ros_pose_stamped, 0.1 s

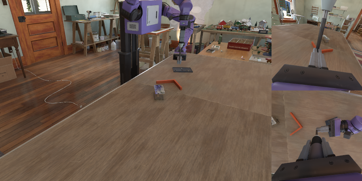R 467 -198 269, 0 0 -100, -36 93 0, 34. L 461 -188 106, 34 -93 -15, -94 -34 0, 2. Base. Camera 920 -1443 524, -50 74 -45, 83 55 0
right_pose: {position: {x: 0.4669, y: -0.1976, z: 0.2688}, orientation: {x: 0.181, y: -0.983, z: 0.001, w: 0.002}}
right_gripper: {position: 0.0340}
left_pose: {position: {x: 0.4613, y: -0.1881, z: 0.1062}, orientation: {x: 0.621, y: -0.434, z: 0.534, w: 0.375}}
left_gripper: {position: 0.0021}
base: {forward: 0.0000, left: 0.0000, turn_left: 0.000}

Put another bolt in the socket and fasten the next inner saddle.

right_pose: {position: {x: 0.4668, y: -0.1974, z: 0.2694}, orientation: {x: 0.181, y: -0.983, z: 0.000, w: 0.001}}
right_gripper: {position: 0.0008}
left_pose: {position: {x: 0.4606, y: -0.1887, z: 0.1061}, orientation: {x: 0.621, y: -0.434, z: 0.534, w: 0.375}}
left_gripper: {position: 0.0171}
